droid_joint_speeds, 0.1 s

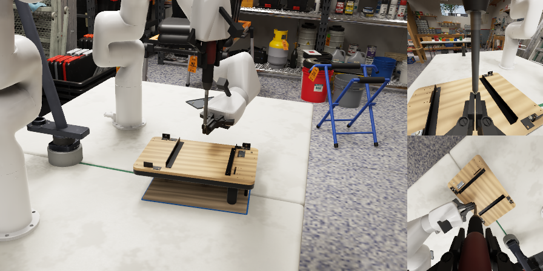R joints 3 6 44 90 -5 85 83, 421 21 358, 1 1 -100, -58 -82 -1, 34. L joints 50 28 -46 129 88 101 -151, 428 47 161, -25 -95 -19, -97 25 0, 2. Camera 670 -1010 610, -22 89 -40, 96 26 5

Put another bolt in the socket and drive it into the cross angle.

[0.05, -0.01, -0.06, -0.01, 0.02, 0.02, 0.70, 1.00, 0.00, 0.00, 0.00, 0.00, 0.00, 0.00, 0.00, 0.99]
